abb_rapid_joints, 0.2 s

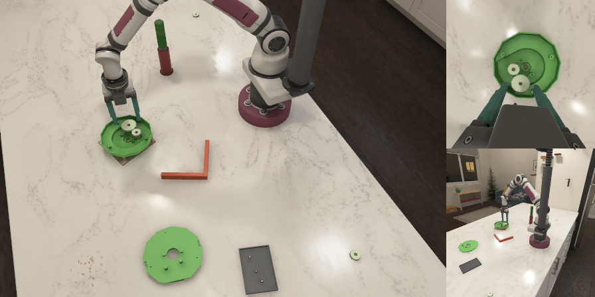R joints 10 42 96 -12 49 -104, 430 -73 66, 1 1 -100, 99 -16 1, 56. Camera 464 763 943, -23 -56 -80, -92 39 -1
MoveAbsJ [9.9,41.5,95.8,-11.9,48.9,-104.4], vmax, fine, tool0;
g_MoveTo 56.2;

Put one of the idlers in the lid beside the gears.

MoveAbsJ [8.8,40.2,95.2,-12.5,51.1,-104.8], vmax, fine, tool0;
